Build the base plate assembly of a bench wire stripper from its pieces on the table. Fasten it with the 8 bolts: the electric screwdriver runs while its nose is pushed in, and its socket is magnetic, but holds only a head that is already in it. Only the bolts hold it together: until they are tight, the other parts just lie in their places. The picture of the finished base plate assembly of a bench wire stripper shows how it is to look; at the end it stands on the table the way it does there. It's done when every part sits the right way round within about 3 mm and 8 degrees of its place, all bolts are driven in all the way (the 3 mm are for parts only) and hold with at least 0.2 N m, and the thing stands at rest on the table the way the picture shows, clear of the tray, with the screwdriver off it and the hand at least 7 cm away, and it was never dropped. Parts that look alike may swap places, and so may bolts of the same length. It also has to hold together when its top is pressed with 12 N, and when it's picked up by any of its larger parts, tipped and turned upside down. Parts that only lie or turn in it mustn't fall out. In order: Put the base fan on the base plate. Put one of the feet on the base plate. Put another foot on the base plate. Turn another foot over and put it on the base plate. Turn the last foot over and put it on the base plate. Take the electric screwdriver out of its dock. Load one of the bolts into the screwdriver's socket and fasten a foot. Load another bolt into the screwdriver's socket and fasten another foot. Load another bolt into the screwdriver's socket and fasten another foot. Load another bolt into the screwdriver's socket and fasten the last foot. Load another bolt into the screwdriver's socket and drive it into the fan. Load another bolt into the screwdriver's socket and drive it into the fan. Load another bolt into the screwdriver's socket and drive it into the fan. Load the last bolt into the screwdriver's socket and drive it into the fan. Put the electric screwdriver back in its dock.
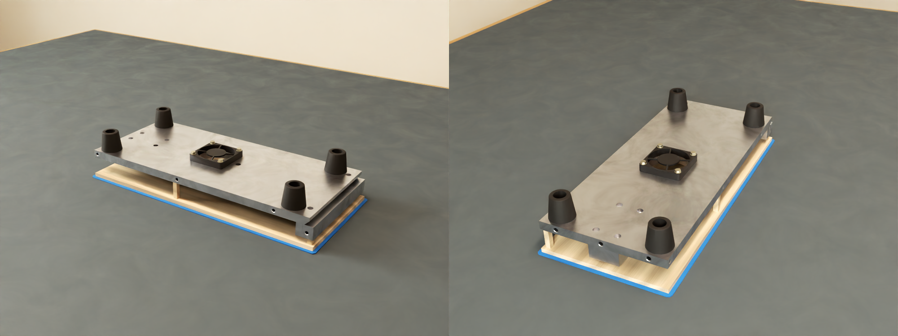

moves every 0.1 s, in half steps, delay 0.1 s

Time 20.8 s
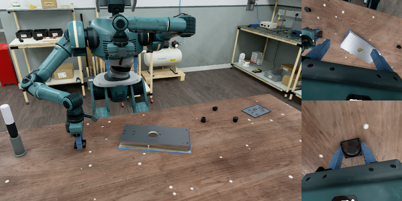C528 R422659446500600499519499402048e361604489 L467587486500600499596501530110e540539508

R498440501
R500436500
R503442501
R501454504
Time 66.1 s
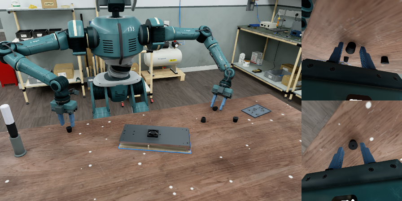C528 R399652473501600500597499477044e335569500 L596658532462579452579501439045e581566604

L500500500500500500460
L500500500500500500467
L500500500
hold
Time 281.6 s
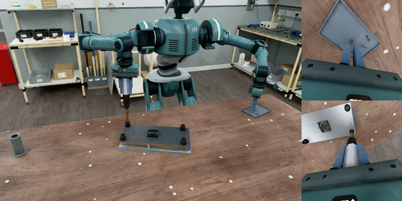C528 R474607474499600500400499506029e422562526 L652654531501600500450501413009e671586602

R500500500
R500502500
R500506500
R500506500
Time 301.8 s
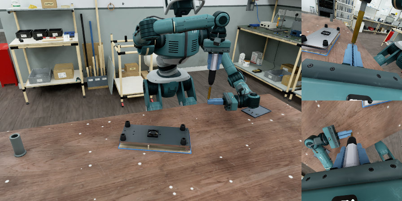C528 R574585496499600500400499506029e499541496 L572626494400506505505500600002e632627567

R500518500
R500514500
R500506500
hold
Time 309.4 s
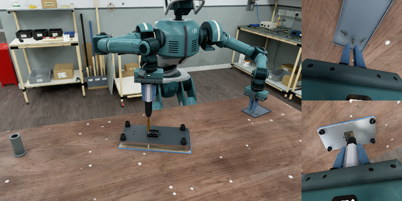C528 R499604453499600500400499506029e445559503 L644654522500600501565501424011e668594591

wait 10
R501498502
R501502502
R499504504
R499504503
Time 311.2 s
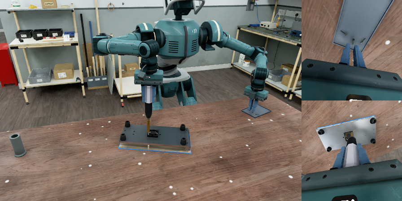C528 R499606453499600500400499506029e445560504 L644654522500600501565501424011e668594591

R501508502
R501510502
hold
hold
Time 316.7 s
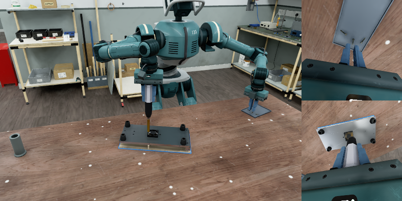C528 R499606454499600500400499506029e446568502 L644654522500600501565501424011e668595591

R500502500
R500506500
R500508500
R500508500
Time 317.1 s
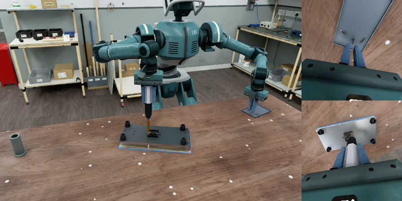C528 R499607453499600500400499506029e445568503 L644654522500600501565501424011e668595591

R500510500
hold
hold
R500500500
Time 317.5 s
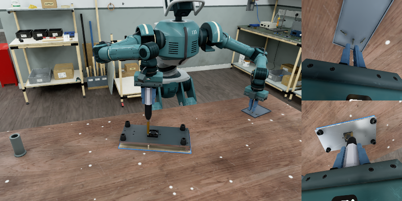C528 R499608453499600500400499506029e445569503 L644654522500600501565501424011e668595591

R501502502
R500506500
R500506500
R500510500
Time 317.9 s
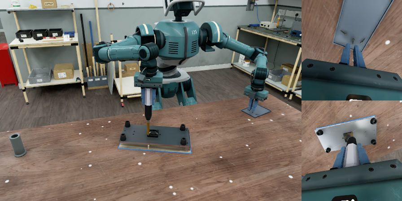C528 R499609453499600500400499506029e445569503 L644654522500600501565501424011e668595591

hold
hold
hold
hold
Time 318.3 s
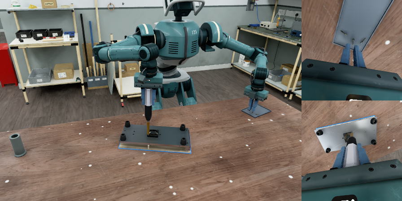C528 R499609454499600500400499506029e445569503 L644654522500600501565501424011e668595591

hold
hold
hold
Re504532499
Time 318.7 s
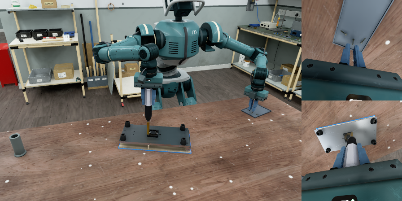C528 R499609454499600500400499506029e445569503 L644654522500600501565501424011e668595591

R500508500 Le500500500
Re500516500
Le498492501
R500510500e499510503
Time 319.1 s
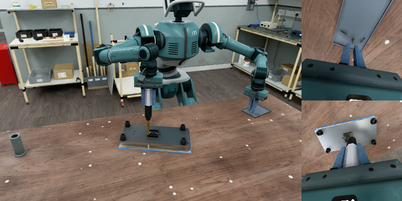C528 R499610454499600499400499506029e446572502 L644654522500600501565501424011e669596591

hold
hold
R500508500
hold
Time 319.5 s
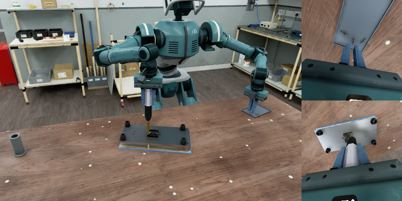C528 R499610454499600499400499506029e446573502 L644654522500600501565501424011e668595591

hold
hold
R500510500
hold
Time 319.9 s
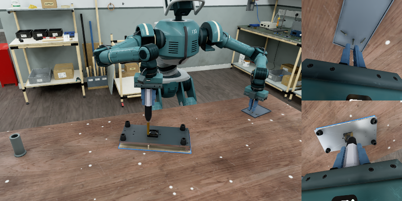C528 R499610454499600499400499506029e446573502 L644654522500600501565501424011e668595591

hold
hold
hold
hold
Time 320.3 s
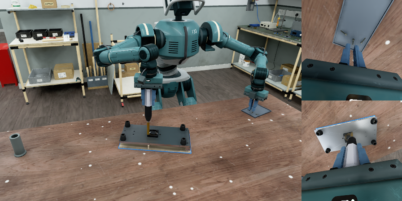C528 R499610454499600499400499506029e446573503 L644654522500600501565501424011e668595591

R500510500
hold
hold
hold
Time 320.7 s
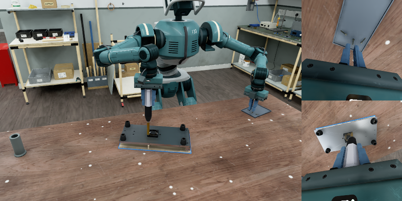C528 R499610454499600499400499506029e446573503 L644654522500600501565501424011e668595591

hold
hold
hold
R500510500 L502504499500496500503
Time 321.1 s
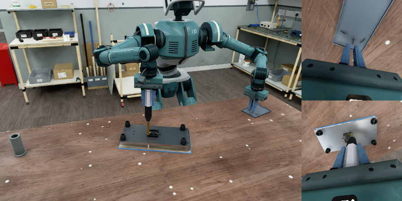C528 R499610454499600499400499506029e446573503 L644654522500600501565501424011e668595591

L503512497500488500500
L503518497500484500497
L501520497500484500500
L502518499500488500500
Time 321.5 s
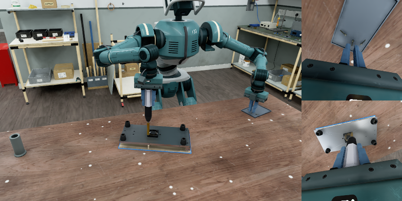C528 R499610454499600499400499506029e446573503 L644656522500600501571501430011e668596591

L502514499
L502510499500498500500
L500508500
L500506500500500500503
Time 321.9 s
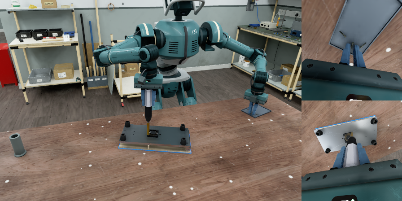C528 R499611454499600499400499506029e446573503 L645659522500600501574501433011e667597591

R500510500 L500504500
L500504500
L500504500500500500497
hold
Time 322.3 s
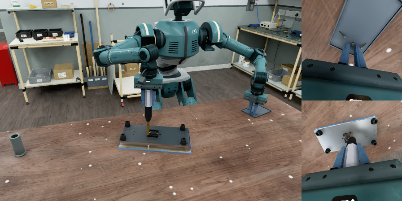C528 R499611454499600499400499506029e446573503 L645659522500600501574501433014e667597592

L500502500502500499497
hold
R500510500 L499502498500500500497
hold
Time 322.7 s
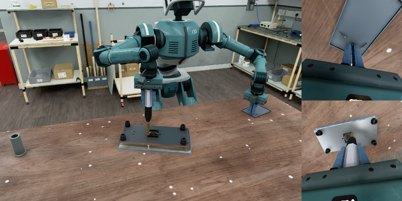C528 R499611454499600499400499506029e446573503 L645659522500600501574501433003e667597591

L500502500
hold
hold
L500502500500500500507
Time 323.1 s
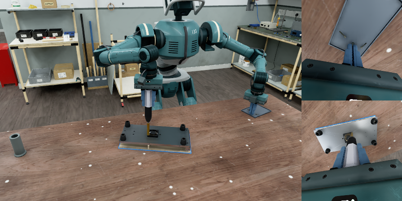C528 R499611454499600499400499506029e446573503 L645659522500600501574501433002e667597591

hold
hold
hold
hold
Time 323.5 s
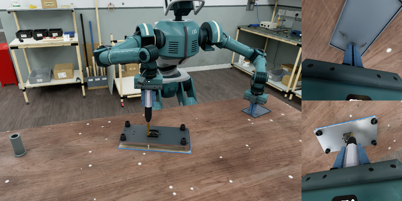C528 R499611454499600499400499506029e446573503 L645659522500600501574501433002e667597591

R500510500
hold
hold
Le490530503
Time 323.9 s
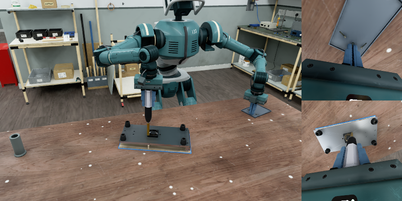C528 R499611454499600499400499506029e446573503 L645659522500600501574501433002e667597591

hold
hold
R500506500 L499496498
R500498500 L500478500501506502500
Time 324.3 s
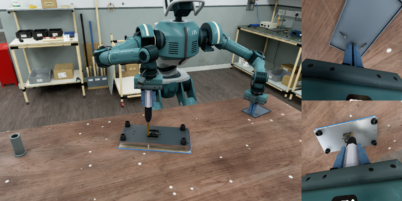C528 R499611454499600499400499506029e446574503 L645659522500600501574501433002e666601592

R500488500 L500460500501510504500
R501484502 L495456497500514506500
R501472502e501482497 L488462495498518507500
R501454502e501464497 L484474497497526509500
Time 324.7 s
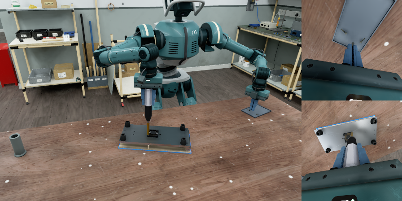C528 R499609454499600500400499506029e446573502 L644652522497600501568503427002e667599592

R500438500e502450499 L481484493496534514500
R500424500e504436501 L477488493495544516500e499498496
R501418502e507430502 L466492492494554521500
R511414507e513432502 L458490488491564524500
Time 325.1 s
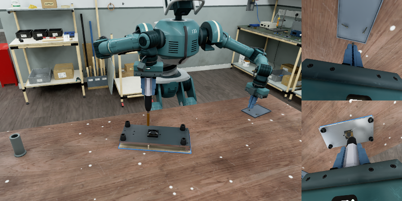C528 R499596454499600500400499506029e446563502 L639649521487599500545506411002e667597592

R530422516e520432502 L453484484488570527500
R553448529e527442500 L446490482480576529500
R575470537 L445490480474576531500
R585484542 L446488484472574530500
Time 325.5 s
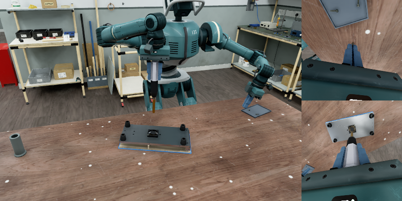C528 R507582458499600500400499506029e450550503 L630646516467594501493499400002e666599588

R587490543 L449486485468572531500
R586496546e544484486 L451486484464570531500
R587502550 L450486482460570532500
R584502551 L450486480455568531500
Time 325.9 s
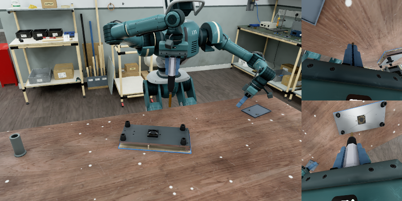C528 R523581466499600500400499506029e459546499 L620644513450587502452474416002e664603585

R580502552 L447484479452564532500
R578502553 L448484481449562531500
R580502552 L448484483445558532500
R581502550 L451486484441554533500
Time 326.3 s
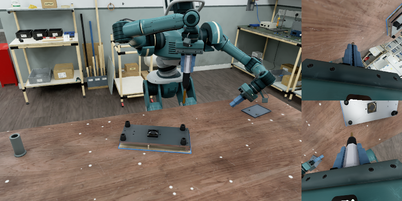C528 R542582479499600499400499506029e470544497 L608640507430572503431435468002e660608581

R582502547 L453484484439550532500
R586502546e573484500 L448482483434548531500
R585502542 L448482481434546531500
R578500540 L450482480431542533500
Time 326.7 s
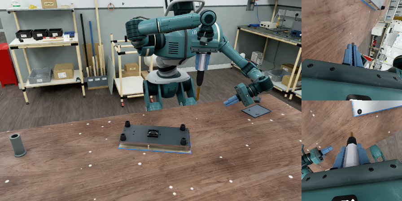C528 R558583487499600500400499506029e484541496 L598637503418557502444419518002e654614578

R566498536 L452480480429536533500
R546496527 L452480482427532534500
R528496516 L453484486428530531500
L455484485428522531500
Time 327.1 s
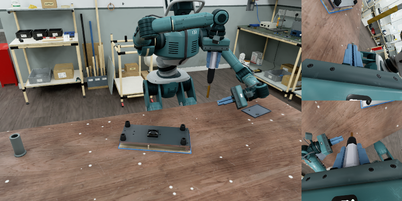C528 R573583495499600500400499506029e498540497 L586632499406534503479436574002e646621573

R503498501 L455484485432516530500
L460484486437512526500
L466484486446510521500
L474488490456508518500
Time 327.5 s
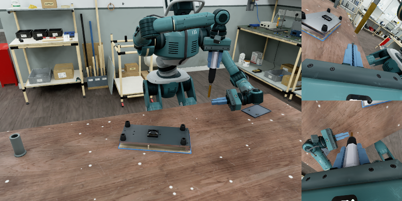C528 R573583496499600500400499506029e499540498 L577628496401515502498476597002e637627570

L480492492467506515500
L486496494478504509500
L491498497485502507500
L496498499
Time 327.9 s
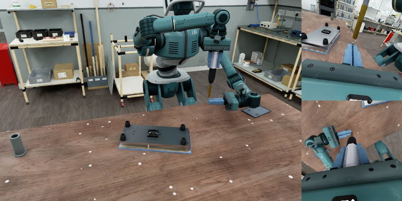C528 R573583496499600500400499506029e499540497 L573626494400507504504498600002e631629568

hold
L500498500
hold
hold
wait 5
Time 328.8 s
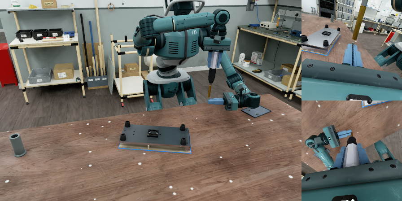C528 R573583496499600500400499506029e499540497 L573626494400506504504500600002e630630568

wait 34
R501500502
R503504501
R504510499
R504512499
R502514499
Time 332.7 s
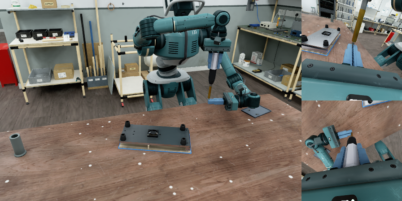C528 R574584496499600500400499506029e499540497 L573626494400506504504500600002e630630568

R500514500
R500516500
hold
R500506500
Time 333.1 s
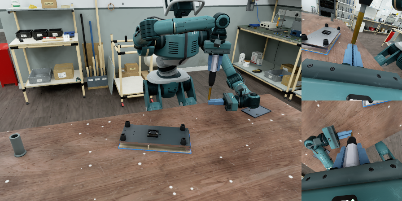C528 R574587496499600500400499506029e499541497 L573627494400507504504499600002e630630568

L500492500499500503507
R498506501 L500494500
hold
hold
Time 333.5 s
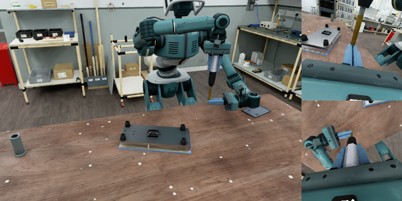C528 R574587496499600500400499506029e499541497 L573626494400506504504500600002e631629568

R500506500
hold
hold
R500506500
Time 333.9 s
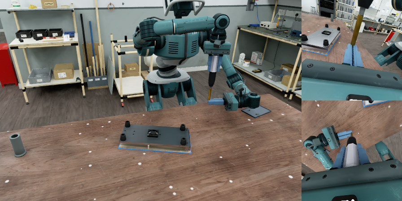C528 R574587496499600500400499506029e499542497 L573626494400506504504500600003e630629568

R501508502
hold
L500496500500500500507
hold
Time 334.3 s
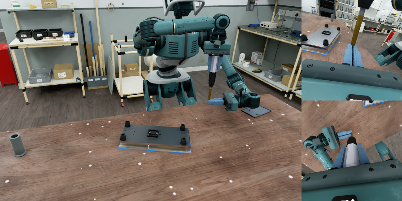C528 R574587496499600499400499506029e499542497 L573627494400506504504500600003e630629568

L499496498
hold
hold
hold
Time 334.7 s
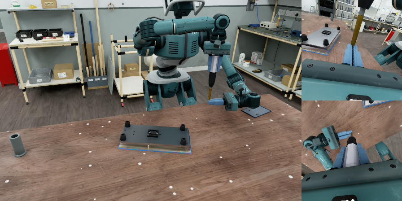C528 R574587496499600499400499506029e499542497 L573627494400507504504500600003e631629567

hold
L500496500
hold
Re501514496
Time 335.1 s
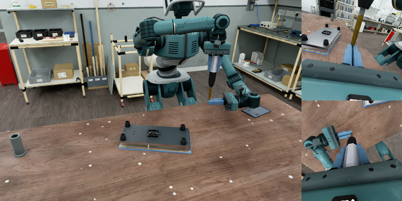C528 R574587496499600499400499506029e499542497 L573627494400507504504500600003e630629568

hold
hold
hold
hold
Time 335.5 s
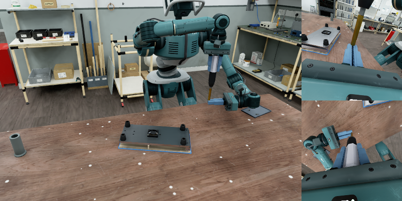C528 R574587496499600499400499506029e499543496 L573627494400507504504500600003e631629567

hold
hold
R498504501
R498498501
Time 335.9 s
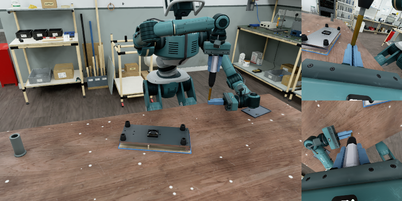C528 R574587496499600499400499506029e499543496 L573627494400507504504500600003e630630568

R500492500 L500496500501500502514
R500492500 L500498500501500502511
hold
hold
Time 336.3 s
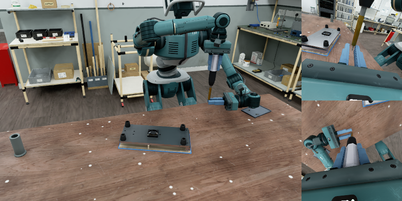C528 R574586496499600500400499506029e500543497 L573626494400506504504500600014e630629567

R496498499 L505502503
R481498493 L527500500
R462500487 L550496499502500499497e515492500
R442502477 L561498501506498494507
